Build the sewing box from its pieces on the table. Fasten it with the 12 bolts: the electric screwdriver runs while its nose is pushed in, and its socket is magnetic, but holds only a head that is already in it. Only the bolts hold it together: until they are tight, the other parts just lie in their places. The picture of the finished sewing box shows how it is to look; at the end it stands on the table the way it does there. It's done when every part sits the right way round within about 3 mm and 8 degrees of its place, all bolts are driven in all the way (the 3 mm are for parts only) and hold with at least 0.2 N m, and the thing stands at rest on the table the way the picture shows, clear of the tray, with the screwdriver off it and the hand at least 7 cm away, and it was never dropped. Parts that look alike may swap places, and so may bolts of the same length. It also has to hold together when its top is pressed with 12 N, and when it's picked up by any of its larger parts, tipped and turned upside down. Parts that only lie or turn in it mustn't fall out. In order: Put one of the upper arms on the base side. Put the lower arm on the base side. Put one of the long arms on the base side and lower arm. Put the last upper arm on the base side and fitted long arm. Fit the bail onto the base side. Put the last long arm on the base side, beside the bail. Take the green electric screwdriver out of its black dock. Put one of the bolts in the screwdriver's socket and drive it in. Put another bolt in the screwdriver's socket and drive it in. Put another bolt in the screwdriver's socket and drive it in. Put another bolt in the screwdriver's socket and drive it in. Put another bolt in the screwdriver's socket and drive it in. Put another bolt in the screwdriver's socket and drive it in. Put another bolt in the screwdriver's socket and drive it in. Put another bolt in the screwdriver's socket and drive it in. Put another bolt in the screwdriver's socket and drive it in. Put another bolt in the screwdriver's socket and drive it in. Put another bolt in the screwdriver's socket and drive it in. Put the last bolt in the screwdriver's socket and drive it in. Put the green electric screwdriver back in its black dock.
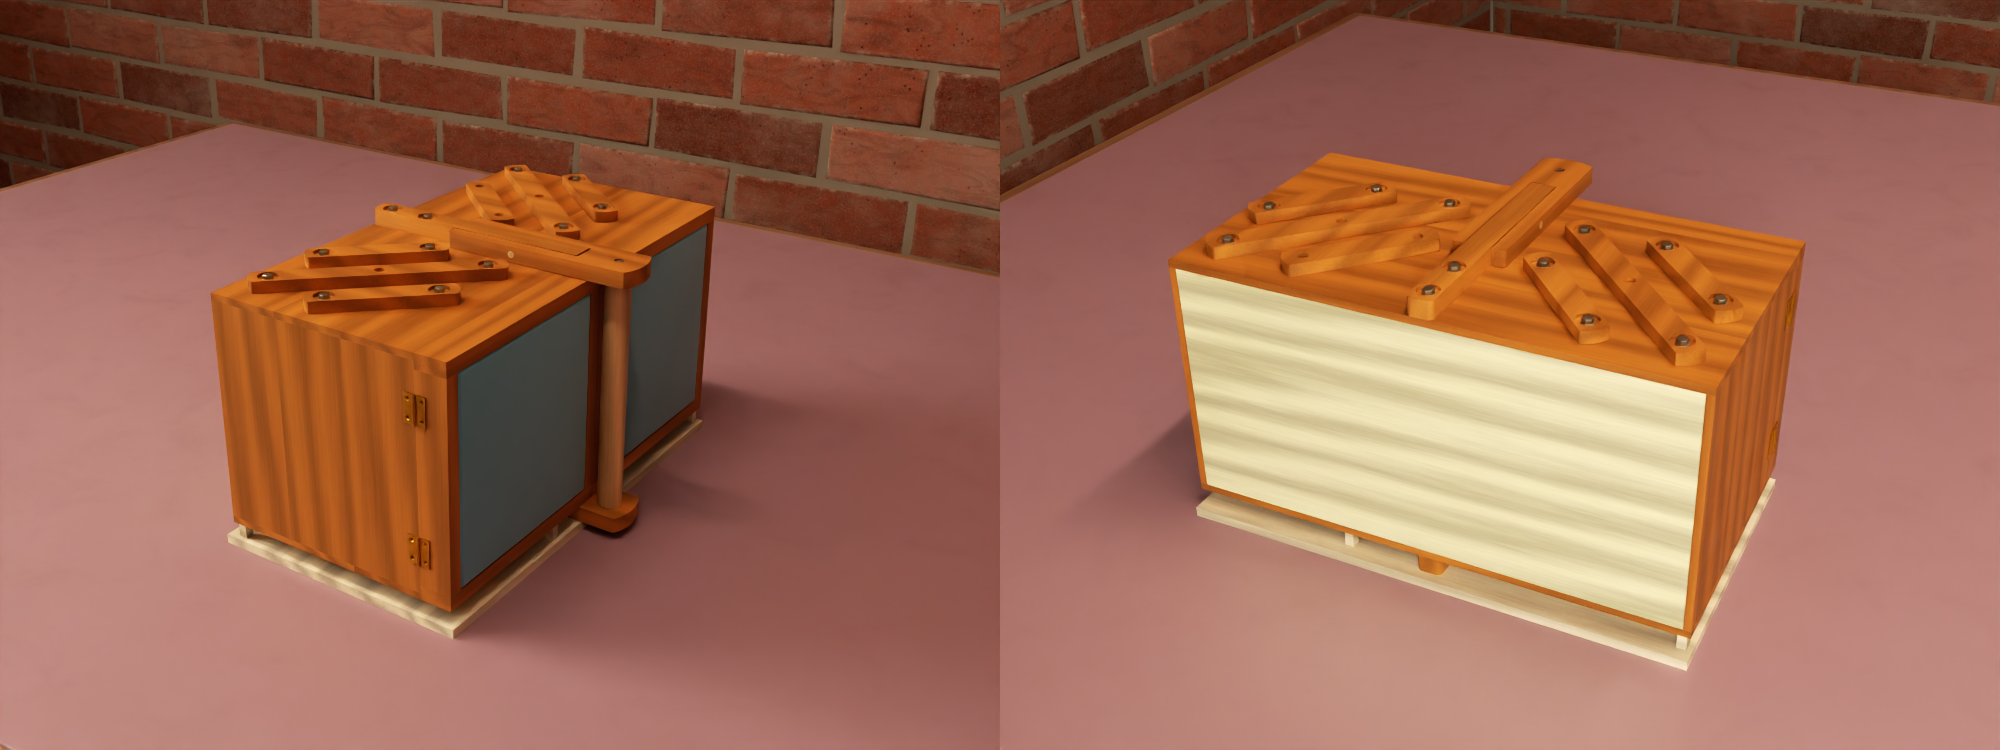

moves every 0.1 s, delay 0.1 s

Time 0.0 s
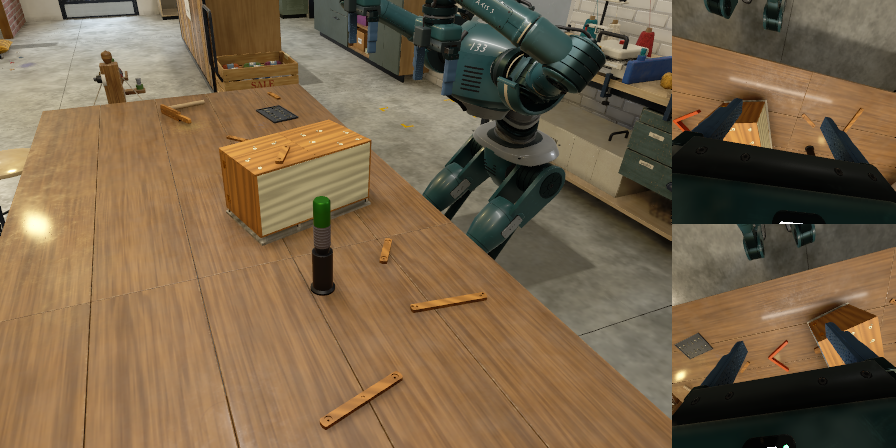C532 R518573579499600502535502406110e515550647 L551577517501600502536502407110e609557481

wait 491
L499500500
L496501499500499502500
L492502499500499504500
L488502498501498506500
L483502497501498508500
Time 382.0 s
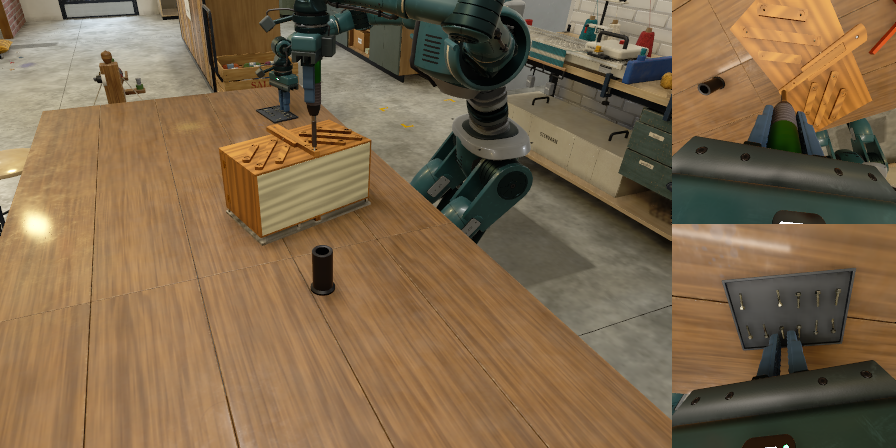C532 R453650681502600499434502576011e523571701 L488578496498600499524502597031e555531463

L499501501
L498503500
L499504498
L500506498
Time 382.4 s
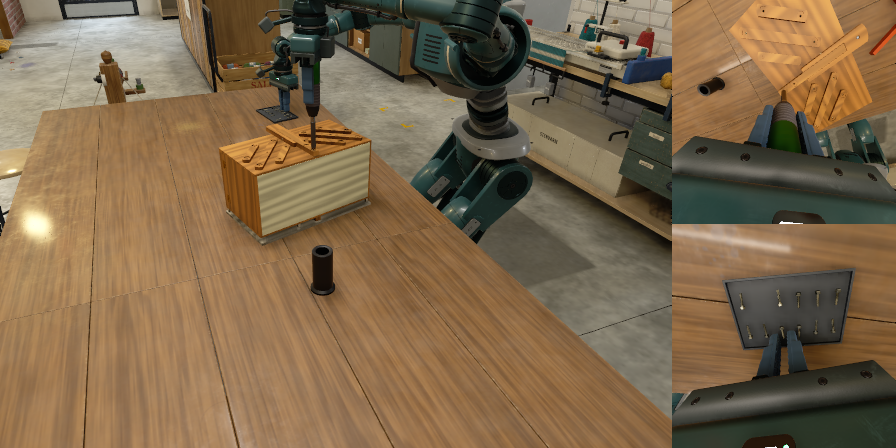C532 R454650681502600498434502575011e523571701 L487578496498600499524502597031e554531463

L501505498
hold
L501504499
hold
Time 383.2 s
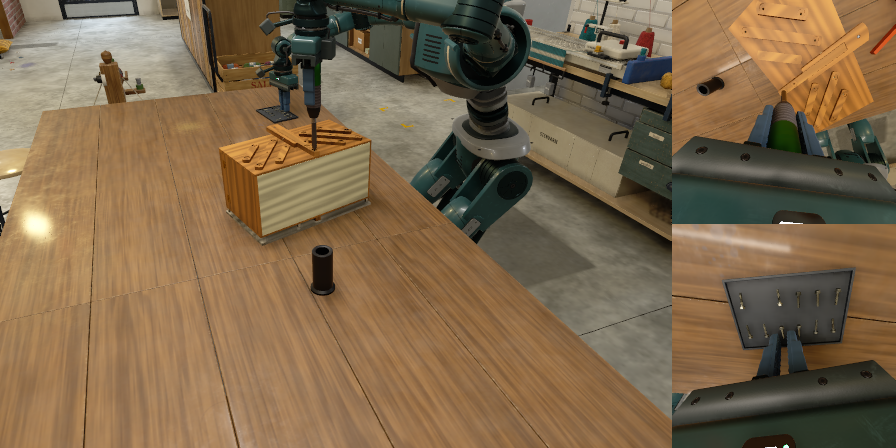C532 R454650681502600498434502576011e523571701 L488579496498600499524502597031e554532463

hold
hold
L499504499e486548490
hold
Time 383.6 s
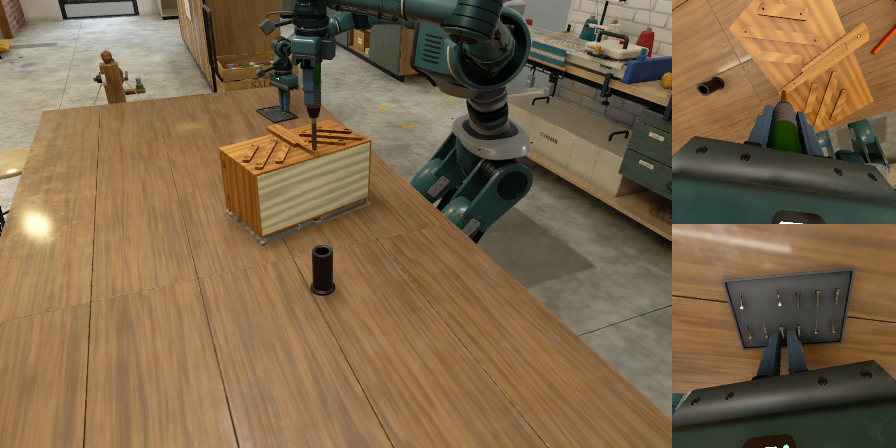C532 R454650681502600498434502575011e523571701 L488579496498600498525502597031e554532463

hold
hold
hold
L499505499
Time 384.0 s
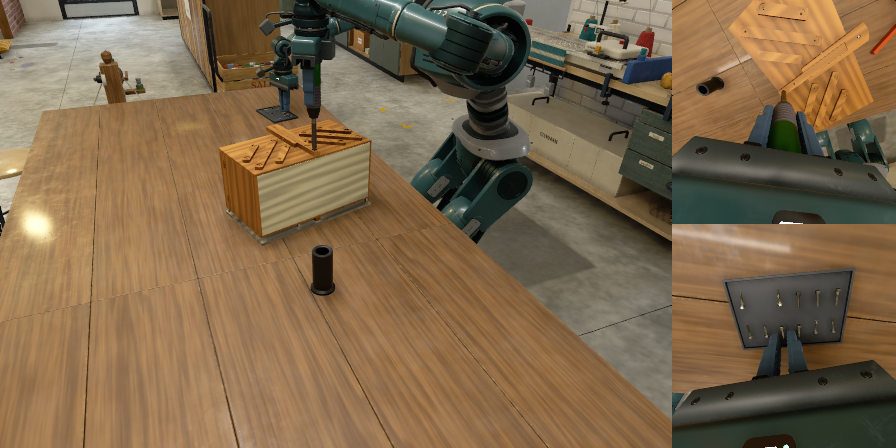C532 R454650681501600498434502575011e523571701 L488579496498600499524501597031e551543460

L499506499
L499506499
L499506499
L499506499
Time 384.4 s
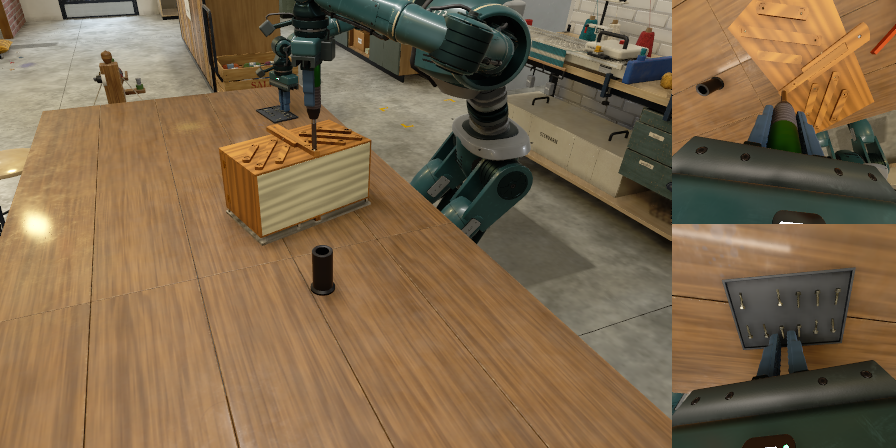C532 R454650681502600498434502576011e523571701 L488580496498600499524501597031e551544460

L499506499
hold
hold
hold
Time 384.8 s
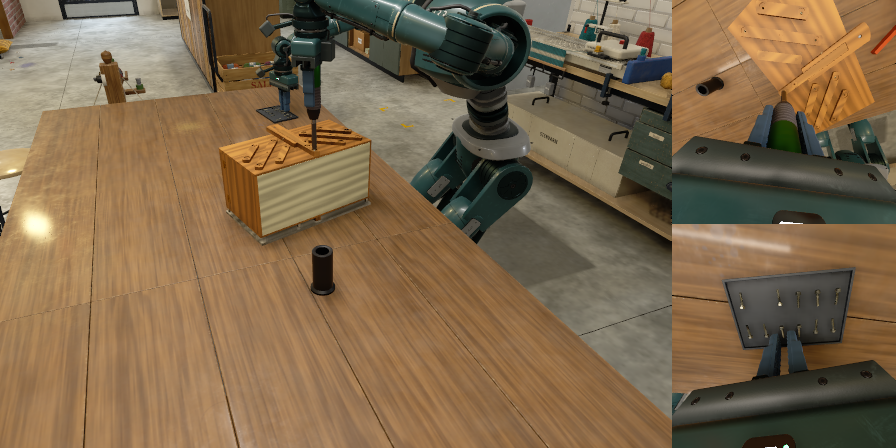C532 R454650681502600498434502576011e523571701 L488580496498600499524502597031e551544460

hold
L499506499e498513498
hold
L499507499
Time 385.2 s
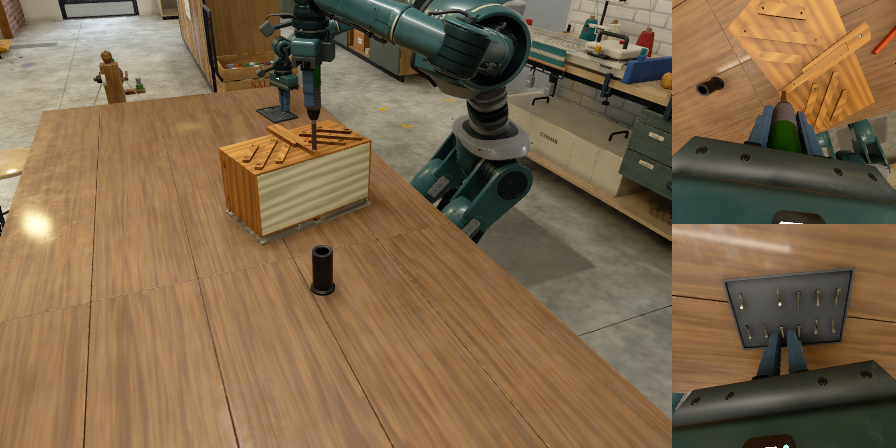C532 R454650681502600498434502576011e523571701 L488580496498600499524502597031e550545460

L499506499
hold
L499507499
hold
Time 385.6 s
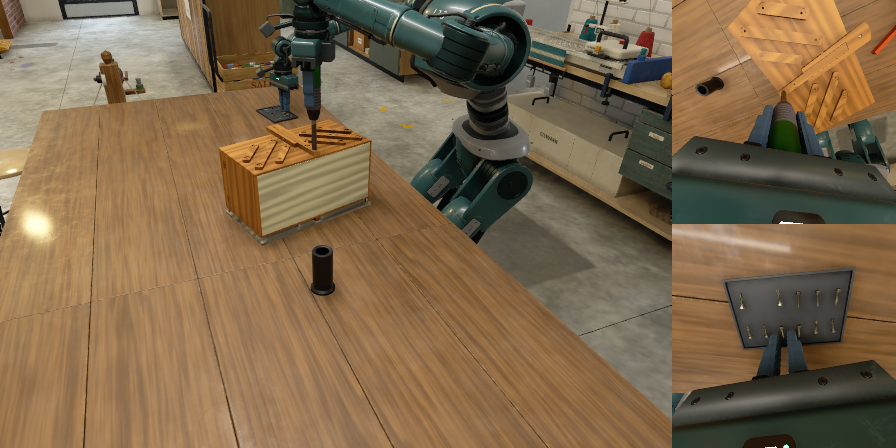C532 R454650681502600498434502576011e523571701 L488580496498600499524502597031e550546460

hold
hold
hold
hold
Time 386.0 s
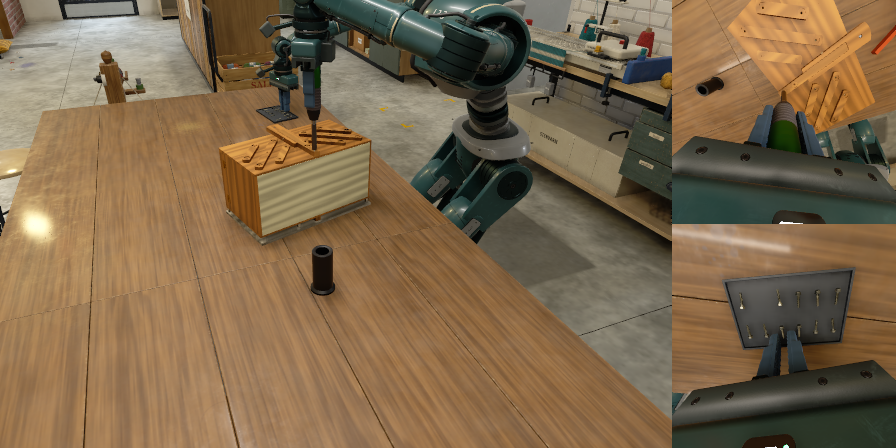C532 R454650681501600498434502576011e524571701 L488580496498600499524502597031e550547460

hold
L499507499
hold
hold
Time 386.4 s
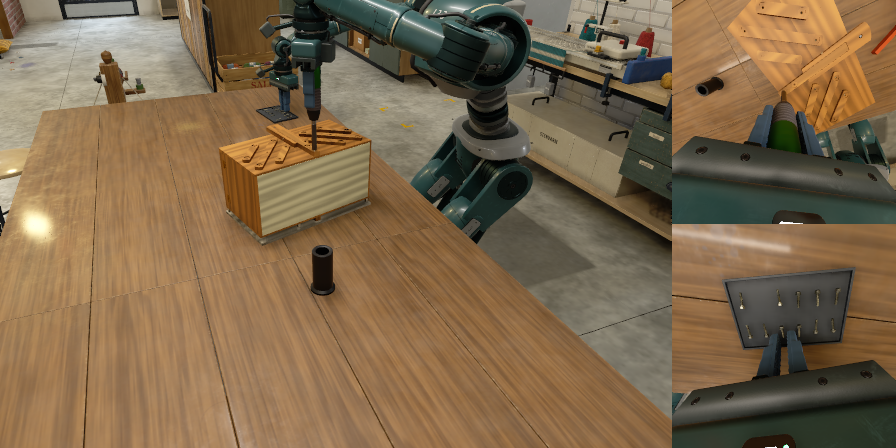C532 R454650681501600498434502576011e524571701 L488580496498600499524502597031e550547460

hold
hold
hold
hold
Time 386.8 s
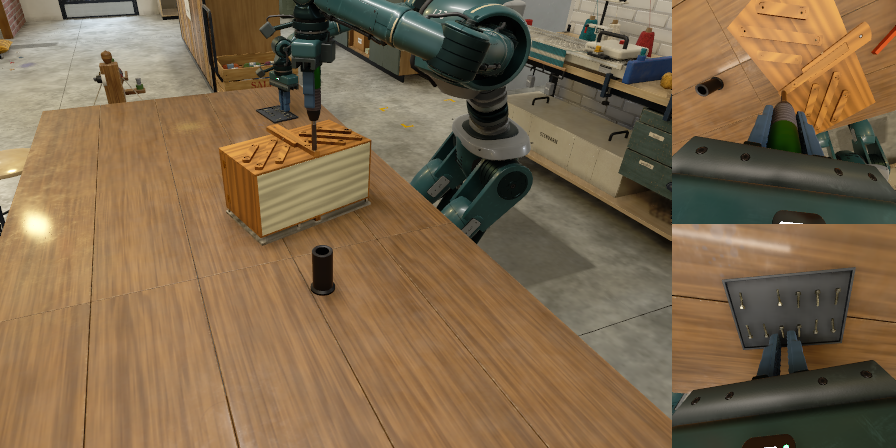C532 R454650681502600498434502576011e524571701 L488581496498600499524502597031e550547460

L499507499
hold
hold
hold
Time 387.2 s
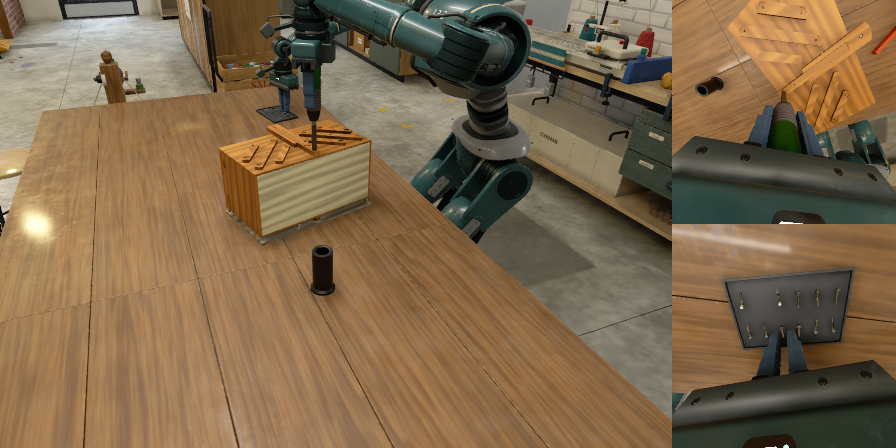C532 R454650681501600498434502576011e524571701 L488581496498600499524502597031e550547460

hold
hold
hold
L499507499
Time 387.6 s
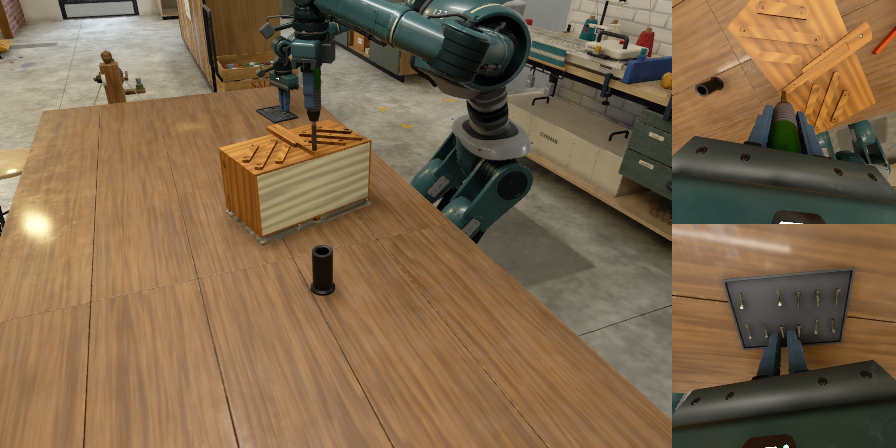C532 R454650681502600498434502576011e524571701 L488581496498600499524502597031e550547460

hold
hold
hold
hold
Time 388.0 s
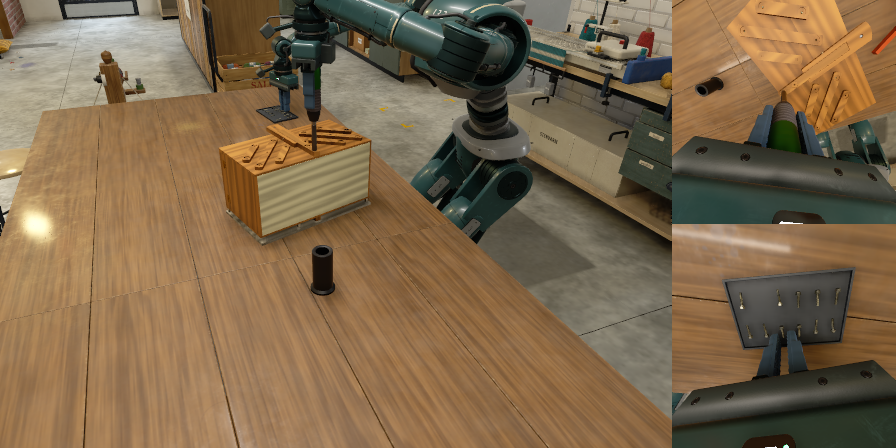C532 R454650681502600498434502576011e524571701 L488581496498600499524502597031e550547460

hold
hold
L499507499
hold
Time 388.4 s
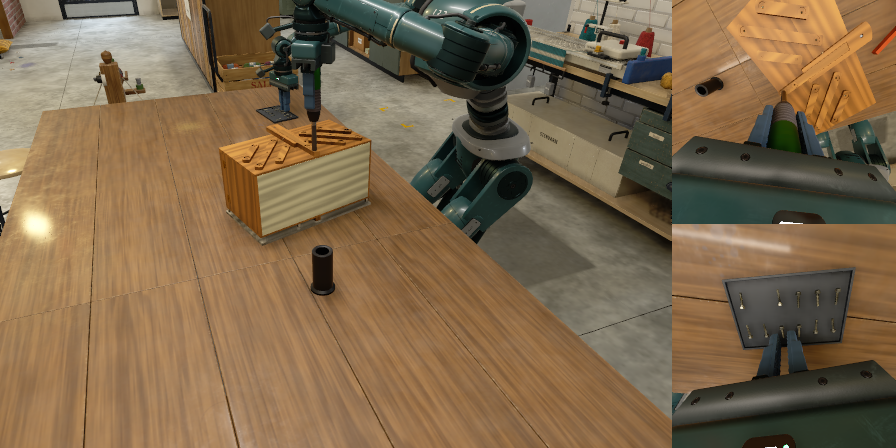C532 R454650681502600498434502576011e524571701 L488581496498600499524502597031e550547460

hold
hold
hold
hold
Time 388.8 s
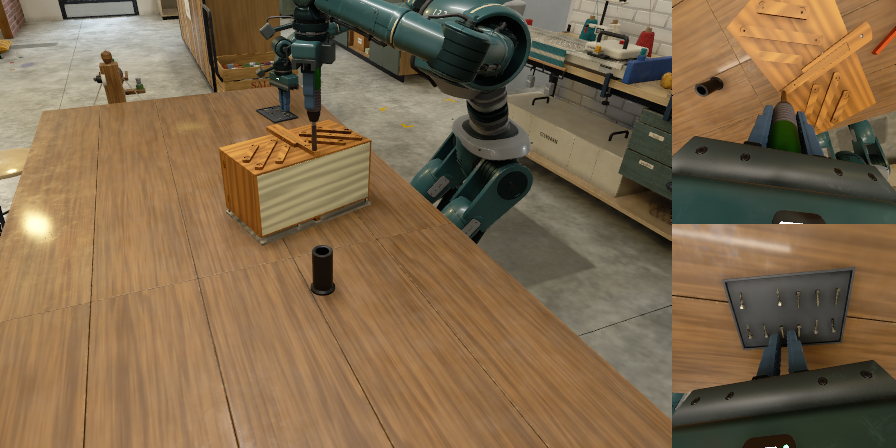C532 R454650681501600498434502576011e524571701 L488581496498600499524502597031e550547460

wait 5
R499502499500502500500
R500503499500503500500
R500504499500503500500
R499505499
R499505500500501500500
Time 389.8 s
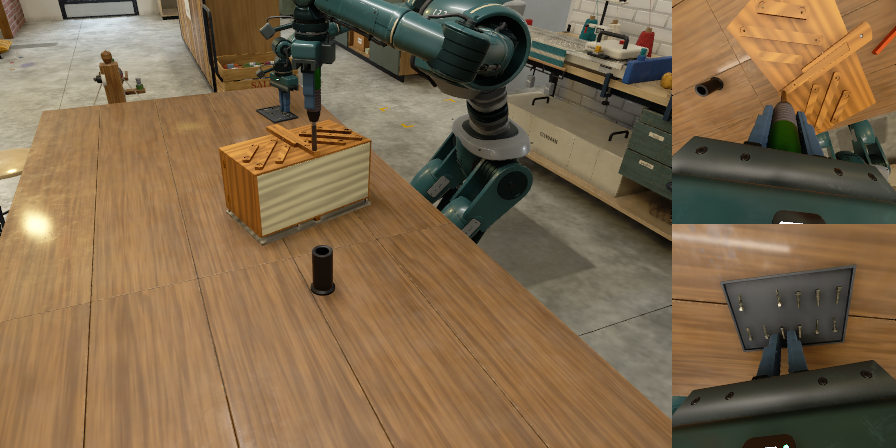C532 R454651681501600498437502578011e523572701 L488581496498600499524502597031e550547460

R500505500
R500505500
R499505499
R499500500
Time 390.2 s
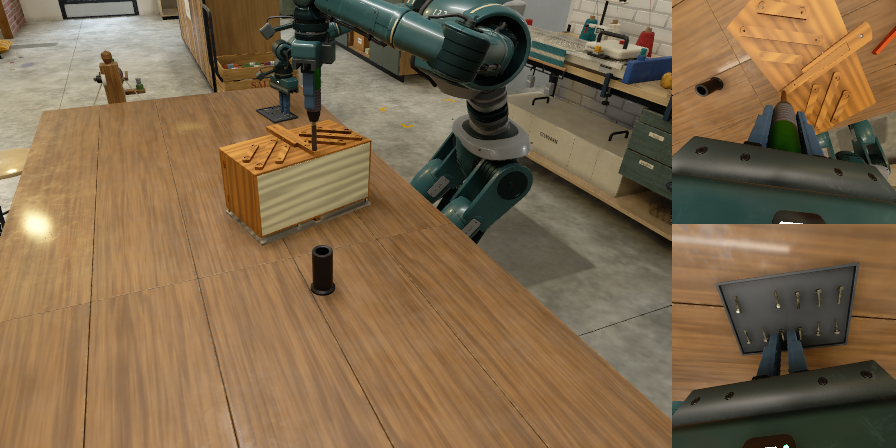C532 R454652681501600498438502578011e523572701 L488581496498600499524502597031e550547460

hold
hold
R500501499
hold
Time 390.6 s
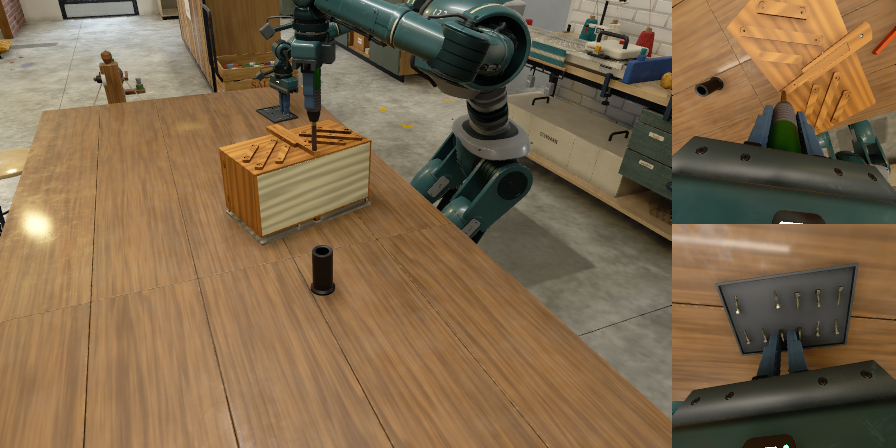C532 R454652681501600498438502578011e523573701 L488581496498600499524502597031e550547460

hold
R500500499500500500489
hold
hold
hold
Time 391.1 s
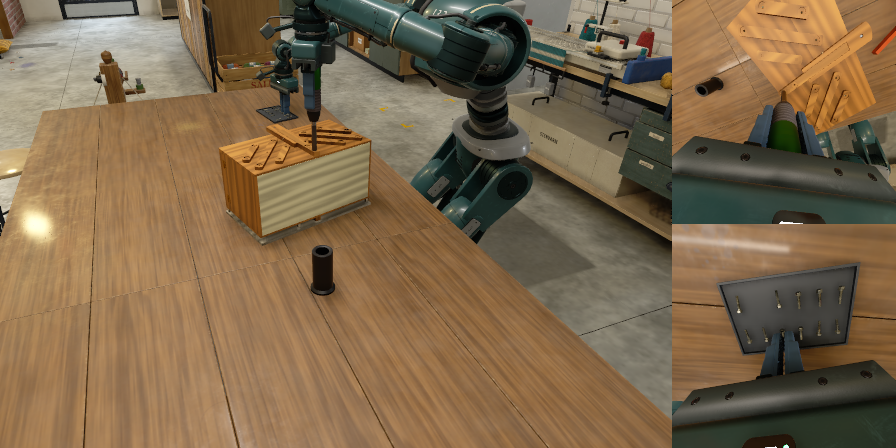C532 R454652680501600498438502578002e523572701 L488581496498600499524502597031e550547460

hold
R499501500
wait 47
R500499500 L499505499
R500494500 L499501499
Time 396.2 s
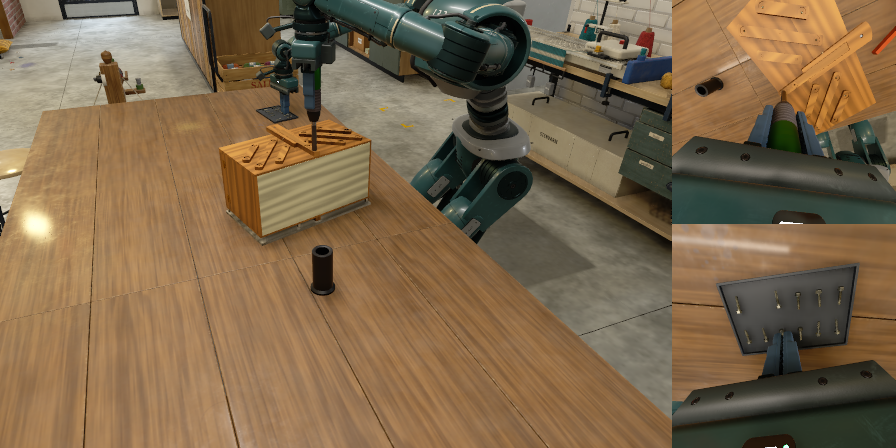C532 R454652680501600498438502578002e523572701 L488581496498600499524502597031e550547460

R500488498 L499495499
R502481494 L499489499
R504477487498499499500 L499482502
R507477475494496499500 L499475512
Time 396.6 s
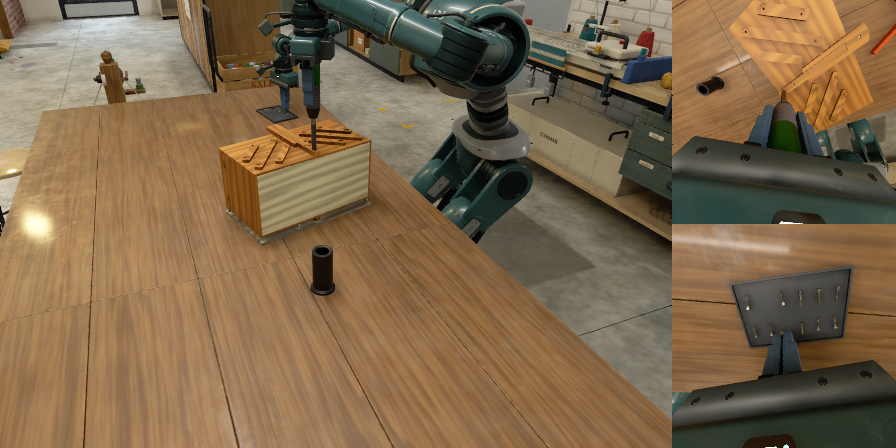C532 R455645677501600497437503578002e525570703 L487577496498600499524502597031e549545461

R509479464489493500500 L498477525e489481512
R511478457484490501500 L496483538
R513476455480488502500 L497487547e479481520
R513476453478487503500 L498489552
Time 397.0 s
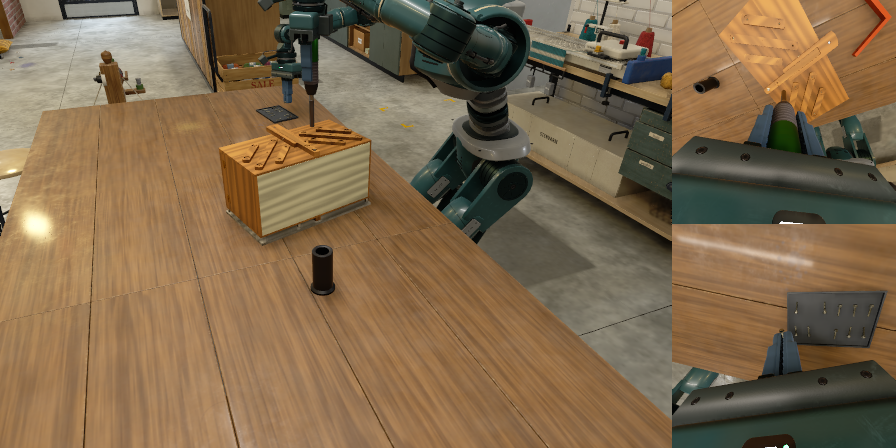C532 R459636662502598480429516568002e526569704 L486569508498600499524502597031e544540465

R513476453476486504500 L498489552
R513475451474486506500 L497491551
R514474451473486508500 L496491551
R514473452473486509500 L495492550
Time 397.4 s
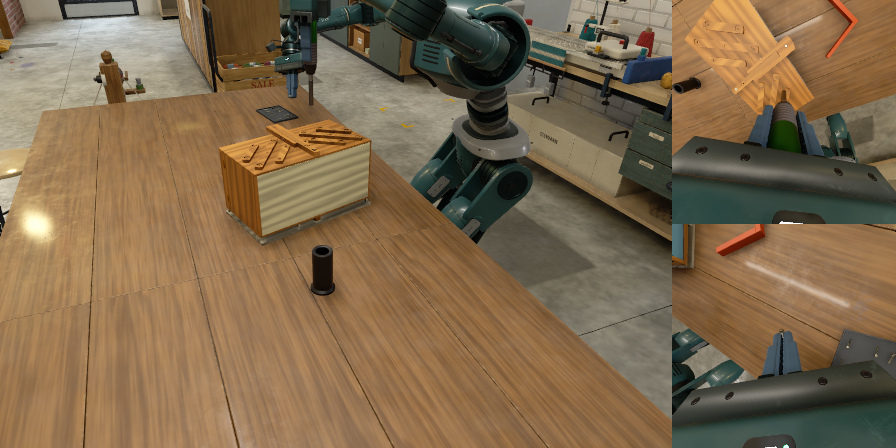C532 R464625640502585447415530543002e530569707 L485565531498600499524502597031e534533476

R514473453473487510500 L495491549e481486535
R513472453473489512500e504507502 L496491549
R513471453473490513500 L497492550
R512471453474492513500 L498493550
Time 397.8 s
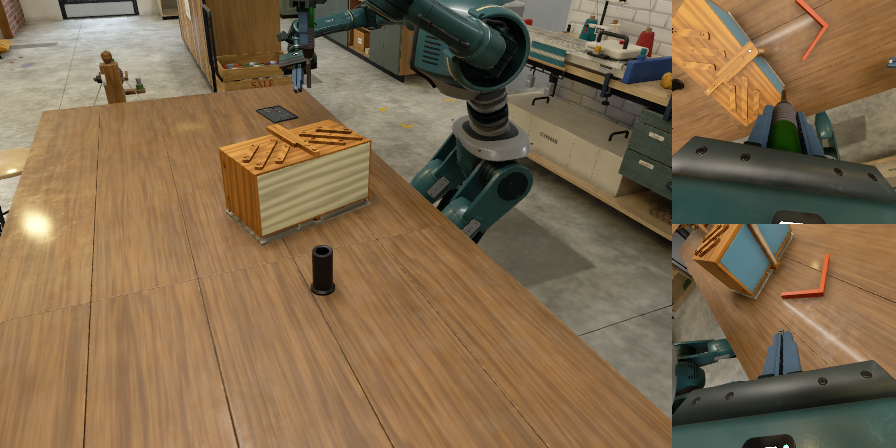C532 R471610616504554416404524512002e533574708 L483561556498600499524502597031e523527497

R513472454476494513500 L498492549
R514473455478495512500 L498491549
R514474459481496510500 L498491547
R512478465485498508500 L498492541e496492538
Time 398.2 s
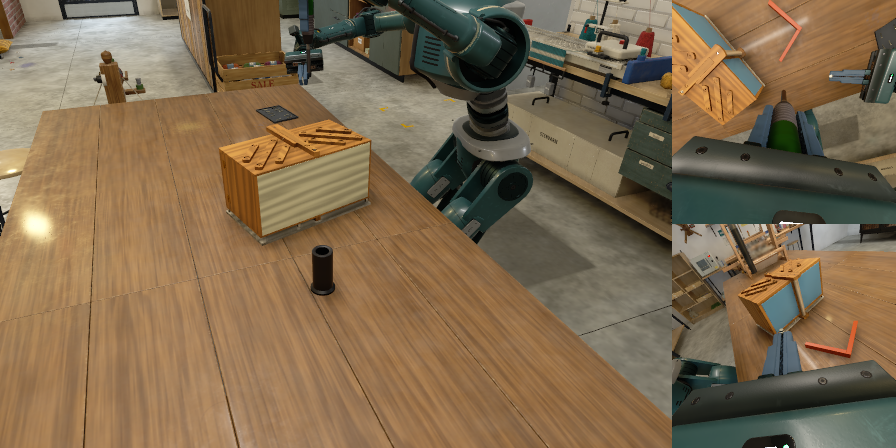C532 R477599598504527404401510499002e531579706 L482558575498600499524502597031e519524511

R510483473489499506500 L498494532
R507489482493499504500 L499496522
R504494489 L499498513
R502497495499500501500 L499498505
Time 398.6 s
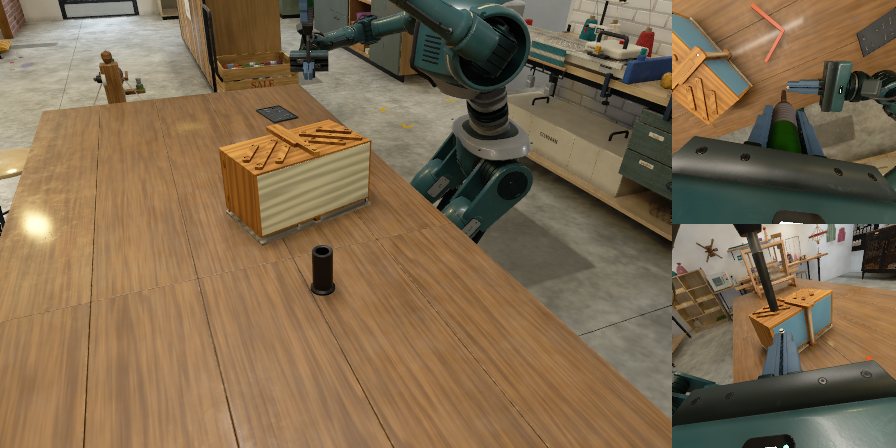C532 R480592588504514401400502496002e529584702 L481556587498600499524502597031e518522525

R501499499
hold
hold
hold
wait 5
